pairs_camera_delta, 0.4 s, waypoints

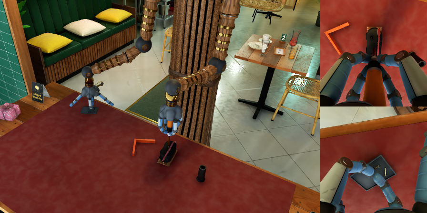R -491 1 2096, -4 81 58, 9 58 -81, 5, tips 0 -13 163, 145 0 159, 0 12 163, -146 0 157. L 51 134 1621, -4 82 57, 91 -20 36, 25, tips 0 24 178, 22 0 179, 0 -21 178, -23 0 178. Base. Camera 1267, 4 -81 -58

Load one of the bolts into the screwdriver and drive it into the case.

R: position x=+0 y=+0 z=+0 grip=-1 thumb thumb_x=+0 thumb_y=+0 thumb_z=+0 index index_x=+2 index_y=+0 index_z=-1 middle middle_x=+0 middle_y=+0 middle_z=+0 ring ring_x=+0 ring_y=+0 ring_z=+0 | L: position x=+0 y=+2 z=+2 grip=-15 thumb thumb_x=+3 thumb_y=-27 thumb_z=-18 index index_x=-29 index_y=-1 index_z=-17 middle middle_x=-1 middle_y=+41 middle_z=-33 ring ring_x=+31 ring_y=+2 ring_z=-20 | base forward=+0 left=+0 turn_left=+0.0
